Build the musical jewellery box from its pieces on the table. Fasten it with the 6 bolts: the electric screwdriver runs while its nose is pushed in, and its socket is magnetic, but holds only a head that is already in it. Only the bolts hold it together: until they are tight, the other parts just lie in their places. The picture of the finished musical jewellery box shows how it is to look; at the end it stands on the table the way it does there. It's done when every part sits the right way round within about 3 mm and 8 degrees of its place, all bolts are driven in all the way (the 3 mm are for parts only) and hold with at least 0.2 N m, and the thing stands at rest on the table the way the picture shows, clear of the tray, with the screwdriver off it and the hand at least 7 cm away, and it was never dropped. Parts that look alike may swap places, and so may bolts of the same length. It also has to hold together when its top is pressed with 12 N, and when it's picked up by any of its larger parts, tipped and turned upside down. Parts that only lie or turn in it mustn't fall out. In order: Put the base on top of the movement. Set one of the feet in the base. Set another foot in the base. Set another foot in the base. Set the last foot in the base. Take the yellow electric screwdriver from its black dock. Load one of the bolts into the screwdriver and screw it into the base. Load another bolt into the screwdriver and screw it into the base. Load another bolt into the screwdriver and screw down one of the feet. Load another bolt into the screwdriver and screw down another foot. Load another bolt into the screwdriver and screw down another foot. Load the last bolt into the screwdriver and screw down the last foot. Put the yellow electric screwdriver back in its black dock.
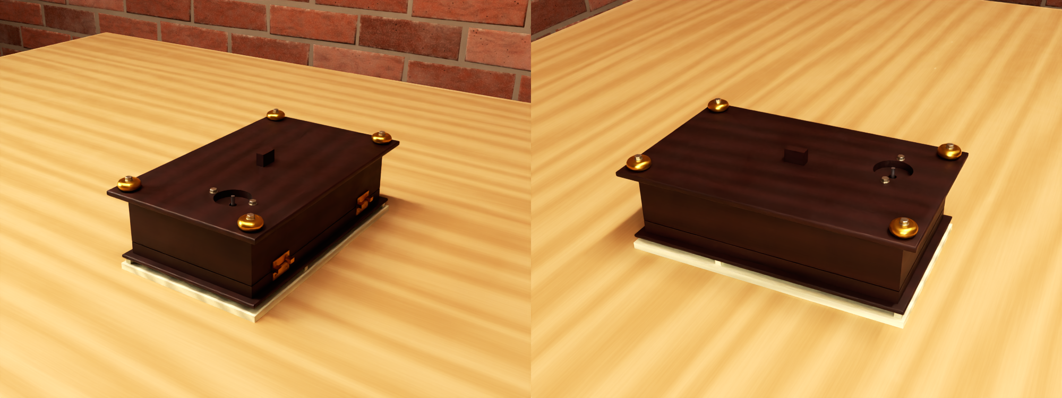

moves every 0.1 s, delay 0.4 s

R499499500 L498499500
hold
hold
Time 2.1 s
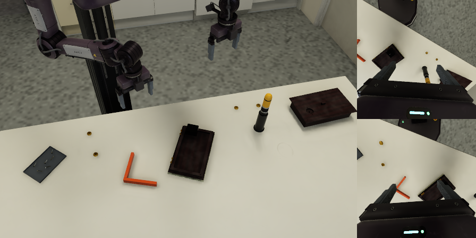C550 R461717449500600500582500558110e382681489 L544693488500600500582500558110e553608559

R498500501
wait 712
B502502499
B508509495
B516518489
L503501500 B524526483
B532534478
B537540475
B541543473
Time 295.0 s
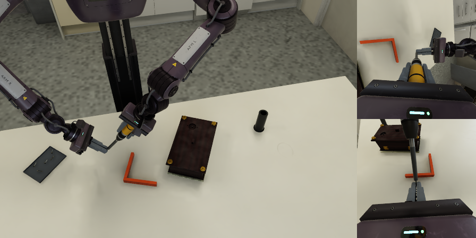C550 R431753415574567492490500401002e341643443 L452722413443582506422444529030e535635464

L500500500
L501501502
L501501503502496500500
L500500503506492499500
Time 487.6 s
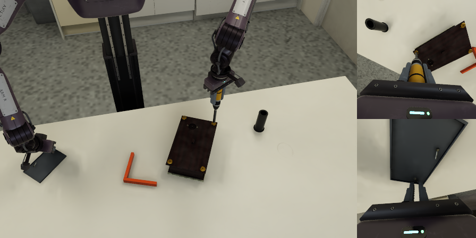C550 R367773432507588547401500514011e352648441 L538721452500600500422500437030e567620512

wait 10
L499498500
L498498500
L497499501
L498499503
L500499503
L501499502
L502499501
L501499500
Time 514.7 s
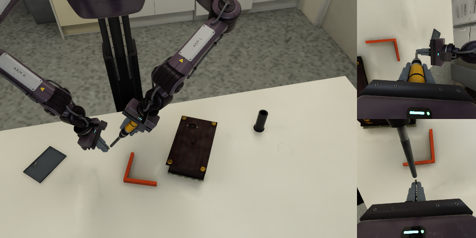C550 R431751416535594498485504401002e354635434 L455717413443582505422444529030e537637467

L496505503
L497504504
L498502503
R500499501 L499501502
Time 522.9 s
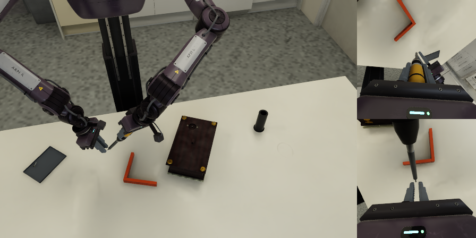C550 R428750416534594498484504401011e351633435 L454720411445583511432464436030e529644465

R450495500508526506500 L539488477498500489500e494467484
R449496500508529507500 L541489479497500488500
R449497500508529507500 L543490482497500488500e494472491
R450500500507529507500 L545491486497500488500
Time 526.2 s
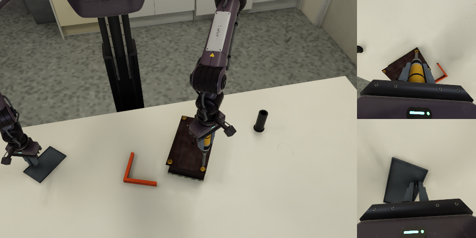C550 R353774414500600500401500510011e334640450 L524717397500600500421500438030e539618464

hold
hold
hold
hold
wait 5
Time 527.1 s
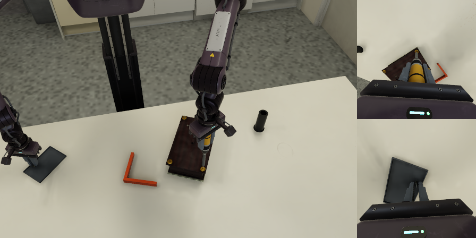C550 R353774414500600500401500510011e334640450 L524717397500600500421500438030e539618464

hold
hold
hold
hold
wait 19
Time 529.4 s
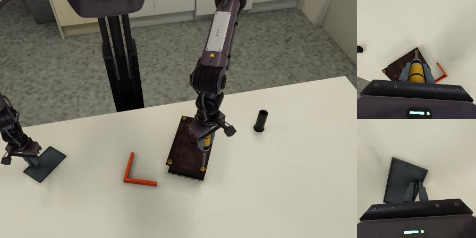C550 R353774414500600500401500510011e334640450 L524717397500600500421500438030e539618464

hold
hold
hold
hold
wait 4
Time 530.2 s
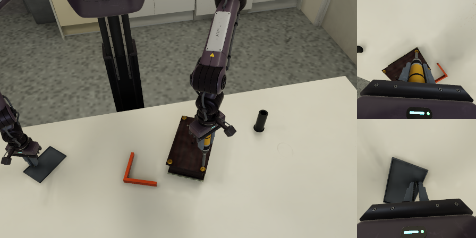C550 R353774414500600500401500510011e334640450 L524717397500600500421500438030e539618464

hold
hold
hold
hold
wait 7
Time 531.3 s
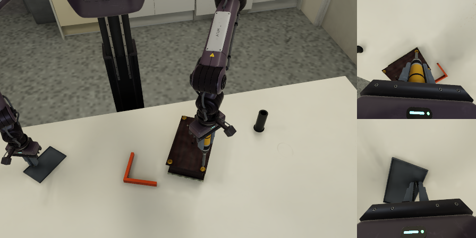C550 R353774414500600500401500510011e334640450 L524717397500600500421500438030e539618464

hold
hold
hold
hold
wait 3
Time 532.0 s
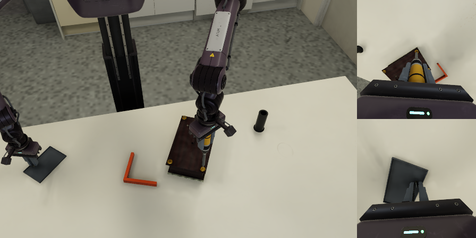C550 R353774414500600500401500510011e334640450 L524717397500600500421500438030e539618464

L500499502
L500501501
L500501501
L500501502
L500501502
hold
L501500502
L501499501
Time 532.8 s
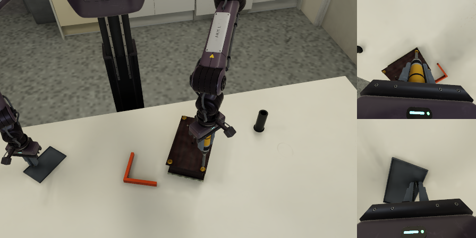C550 R353774414500600500401500510011e334640450 L523718397500600500421500438030e539619464

L501499501
L501499503
hold
L499498503
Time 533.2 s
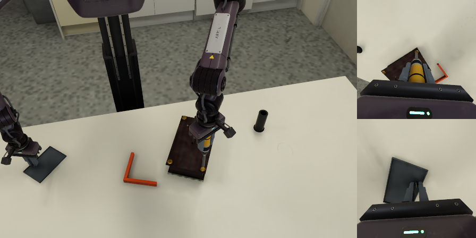C550 R353774414500600500401500510011e334640450 L524719397500600500421500438030e538619464

L498498502
L499498500
hold
L501500501
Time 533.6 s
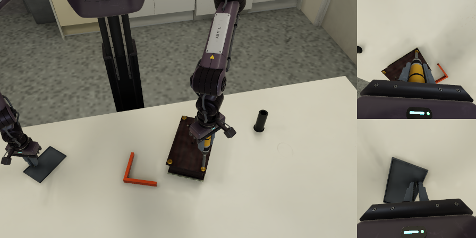C550 R353774414500600500401500510011e334640450 L524719398500600500421500438030e539619464

L502500502
L501500503
hold
L500500502
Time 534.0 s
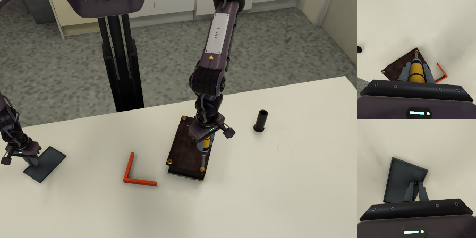C550 R353774414500600500401500510011e334640450 L523719397501600500421500438030e538619464

L500500501
L500501502
L501501502
L501501501
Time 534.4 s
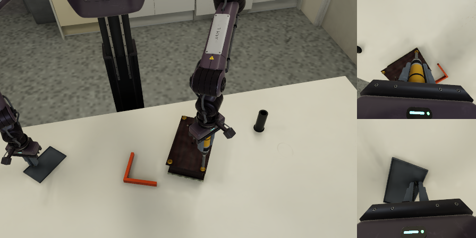C550 R353774414500600500401500510011e334640450 L523719397500600500421500438030e538620464

L501501501
hold
L500500502
hold
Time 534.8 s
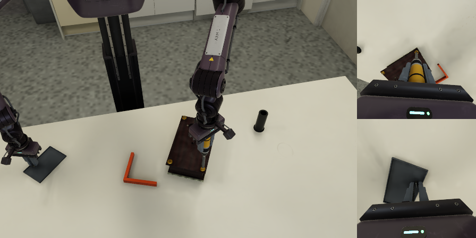C550 R353774414500600500401500510011e334640450 L524721397500600500421500438030e538620464

hold
hold
hold
hold
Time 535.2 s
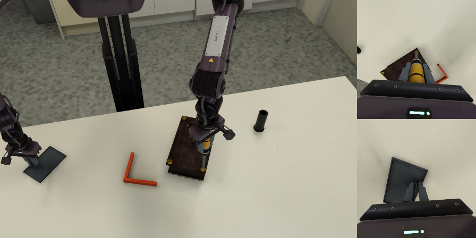C550 R353774414500600500401500510011e334640449 L523721397501600500421500438030e538621463

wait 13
L501500502
L501500503
L500500504
hold
L499499502
L499500500500500500500
L500500500
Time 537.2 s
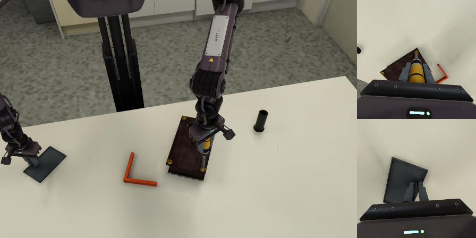C550 R353774414500600500401500510011e334640449 L523721397501600499421500438030e538621464

L501500500
L502500500
L503500501
L503500503
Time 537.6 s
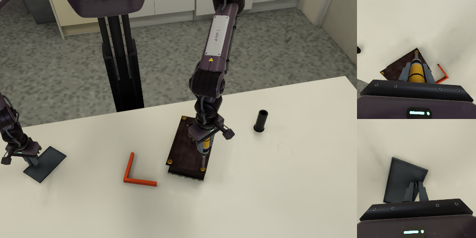C550 R353773414500600500401500510011e334640449 L523721397501600500421500438030e538621464

L501500503e499497498
Re504499495 L500500503
hold
L499500501
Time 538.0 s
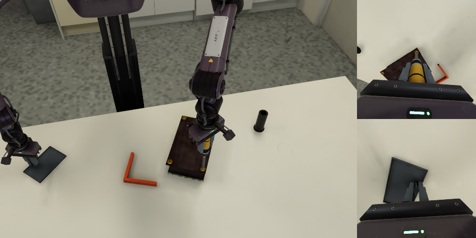C550 R353774414500600500401500510011e334640449 L524721397500600500421500439030e538621464

hold
L500500500
L501500500
L501500501
